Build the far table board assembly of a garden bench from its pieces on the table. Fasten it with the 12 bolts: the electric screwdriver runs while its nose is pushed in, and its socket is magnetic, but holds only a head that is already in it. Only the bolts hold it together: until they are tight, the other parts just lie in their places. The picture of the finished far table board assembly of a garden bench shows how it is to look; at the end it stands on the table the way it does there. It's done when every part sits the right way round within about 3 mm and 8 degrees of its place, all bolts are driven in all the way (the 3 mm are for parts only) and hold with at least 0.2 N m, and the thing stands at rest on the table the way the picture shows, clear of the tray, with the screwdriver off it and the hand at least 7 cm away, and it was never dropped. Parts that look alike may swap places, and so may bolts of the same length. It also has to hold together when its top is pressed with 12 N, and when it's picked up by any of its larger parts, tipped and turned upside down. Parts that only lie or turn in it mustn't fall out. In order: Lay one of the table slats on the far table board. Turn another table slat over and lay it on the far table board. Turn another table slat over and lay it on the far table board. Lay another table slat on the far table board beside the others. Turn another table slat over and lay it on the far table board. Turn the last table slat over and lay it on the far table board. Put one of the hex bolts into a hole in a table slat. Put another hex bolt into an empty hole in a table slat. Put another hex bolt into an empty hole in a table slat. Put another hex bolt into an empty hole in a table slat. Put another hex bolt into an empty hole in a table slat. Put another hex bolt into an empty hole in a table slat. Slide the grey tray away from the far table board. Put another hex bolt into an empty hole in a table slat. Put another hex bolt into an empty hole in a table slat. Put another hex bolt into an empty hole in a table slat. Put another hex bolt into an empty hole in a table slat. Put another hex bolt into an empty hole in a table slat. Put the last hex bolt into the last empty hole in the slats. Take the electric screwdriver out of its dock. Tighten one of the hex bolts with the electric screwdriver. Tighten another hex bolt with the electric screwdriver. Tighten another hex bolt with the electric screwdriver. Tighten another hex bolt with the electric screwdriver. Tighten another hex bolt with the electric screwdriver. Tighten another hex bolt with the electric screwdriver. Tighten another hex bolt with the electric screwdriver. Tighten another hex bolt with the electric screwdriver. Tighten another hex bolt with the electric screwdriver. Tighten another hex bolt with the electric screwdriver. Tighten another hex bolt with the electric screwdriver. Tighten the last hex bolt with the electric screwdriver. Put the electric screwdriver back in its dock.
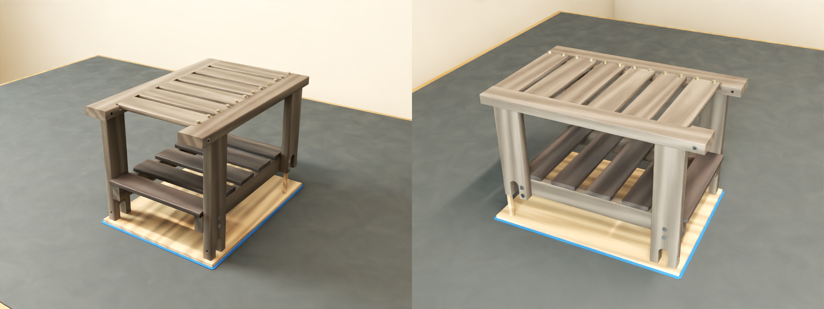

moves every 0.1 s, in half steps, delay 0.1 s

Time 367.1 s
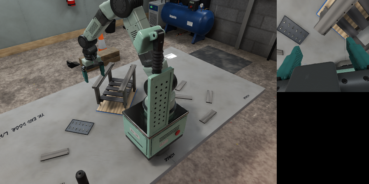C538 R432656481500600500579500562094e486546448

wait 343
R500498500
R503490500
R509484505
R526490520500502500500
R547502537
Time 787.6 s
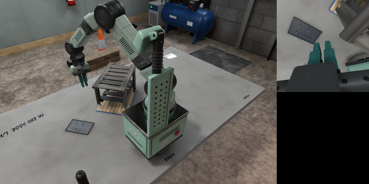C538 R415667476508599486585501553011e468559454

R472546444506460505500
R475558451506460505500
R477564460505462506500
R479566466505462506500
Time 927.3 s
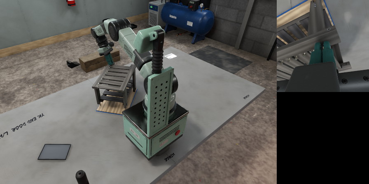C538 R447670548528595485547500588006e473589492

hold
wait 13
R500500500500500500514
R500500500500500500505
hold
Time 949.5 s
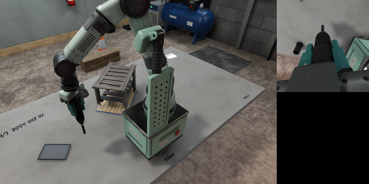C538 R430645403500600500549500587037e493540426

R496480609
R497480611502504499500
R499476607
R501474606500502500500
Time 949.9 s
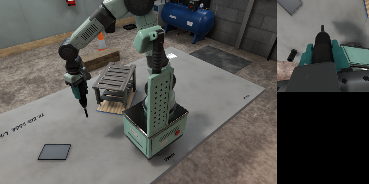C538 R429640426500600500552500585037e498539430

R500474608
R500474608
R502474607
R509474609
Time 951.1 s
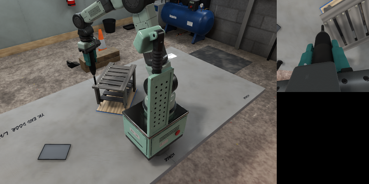C538 R432630480500600500553500585037e498541444

hold
hold
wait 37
R502500503
R506504508
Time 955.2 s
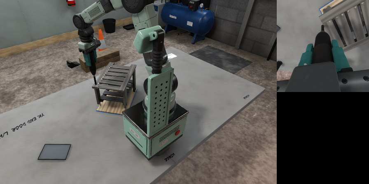C538 R432631481500600500553500585037e497541444

R507506509
R506506508
R504504505
R501504502
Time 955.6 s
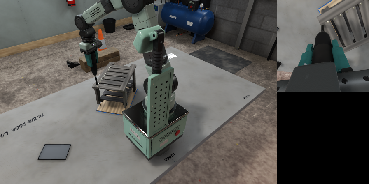C538 R433632483500600500553500585037e497541445

R500504500
R500504500
R500502500
R502502499
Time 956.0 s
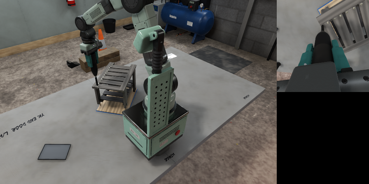C538 R433634483500600500553500585037e497541445

R502502499
R500502500
R500502500
hold
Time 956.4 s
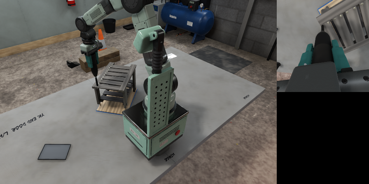C538 R433635483500600500553500585037e497541445

R500504500
hold
R500506500
R500508500
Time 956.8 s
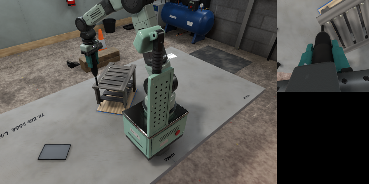C538 R433635483500600500553500585037e497541445

hold
R500508500
hold
hold
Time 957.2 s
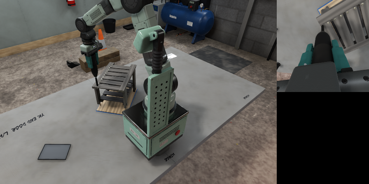C538 R433635483500600500553500585037e496541446

hold
R502508499
hold
hold
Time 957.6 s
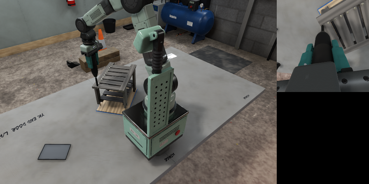C538 R433636483500600500553500585037e496541446

R500506500
hold
hold
hold
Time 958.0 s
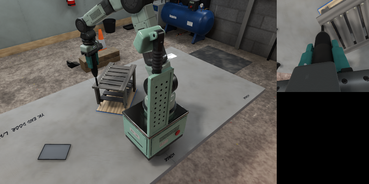C538 R433636483500600500553500585037e496541446

hold
R500508500
hold
hold
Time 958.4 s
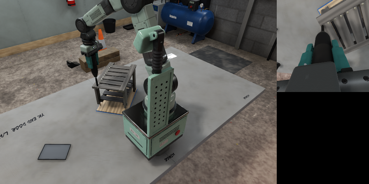C538 R433636483500600500553500585037e496542446

hold
hold
hold
hold
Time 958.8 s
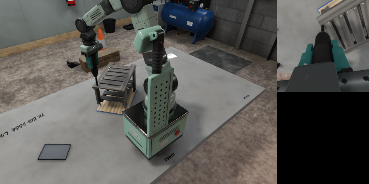C538 R433636483500600500553500585037e496542446

R502508499
hold
hold
hold
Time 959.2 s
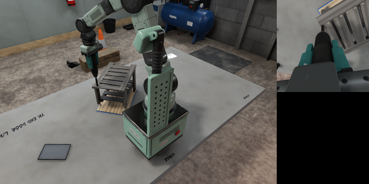C538 R433636483500600500553500585037e496542446

hold
hold
R500508500
hold
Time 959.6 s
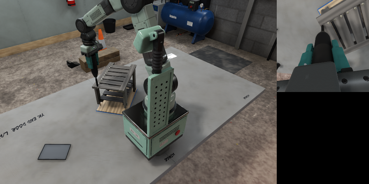C538 R433636483500600500553500585037e496542446

hold
hold
hold
hold
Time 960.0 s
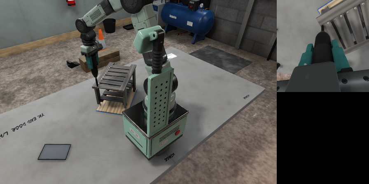C538 R433636483500600500553500585037e496542446

hold
hold
R502508499
hold
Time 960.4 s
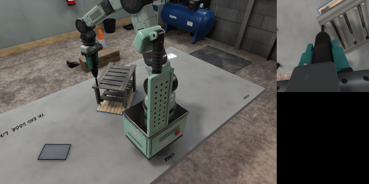C538 R433636483500600500553500585037e496542446

hold
hold
R500508500
hold
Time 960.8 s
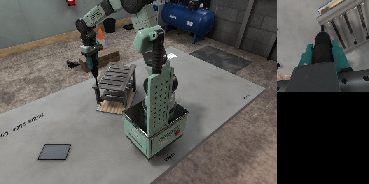C538 R433636483500600500553500585037e496542446

hold
hold
hold
hold
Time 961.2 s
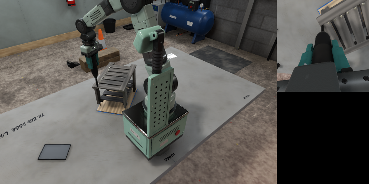C538 R433637483500600500553500585037e496542446

hold
hold
hold
hold
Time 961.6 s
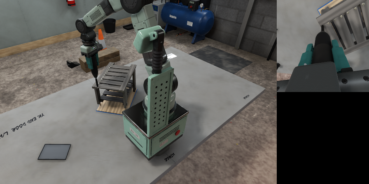C538 R433637483500600500553500585037e496542446

hold
hold
hold
hold
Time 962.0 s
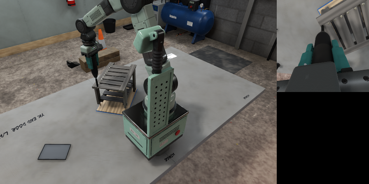C538 R433637483500600500553500585037e496542446

hold
hold
hold
hold
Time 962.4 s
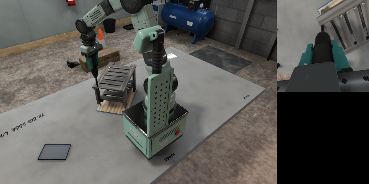C538 R433637483500600500553500585037e496542446

hold
hold
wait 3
Re494500495
hold
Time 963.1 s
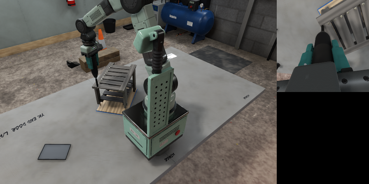C538 R433637483500600500553500585037e496542446

hold
hold
hold
hold
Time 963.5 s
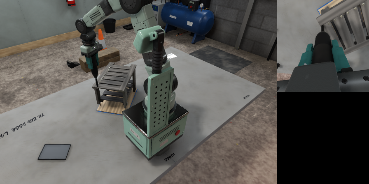C538 R433637483500600500553500585037e495542445

hold
hold
hold
hold
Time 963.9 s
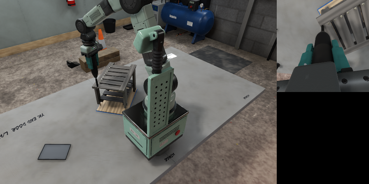C538 R433637483500600500553500585037e495542445

hold
hold
hold
hold
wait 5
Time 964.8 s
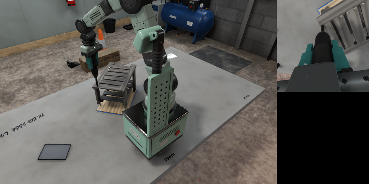C538 R433637483500600500553500585037e495542445

hold
hold
hold
hold
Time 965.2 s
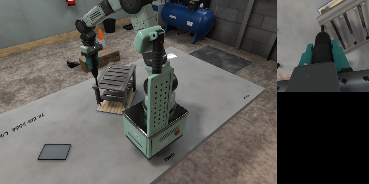C538 R433637483500600500553500585037e495542445

hold
hold
hold
hold
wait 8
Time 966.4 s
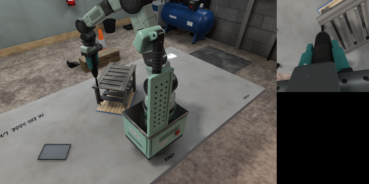C538 R433637483500600500553500585037e495542445

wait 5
R502496499
R502484499
R501478502
R502472506
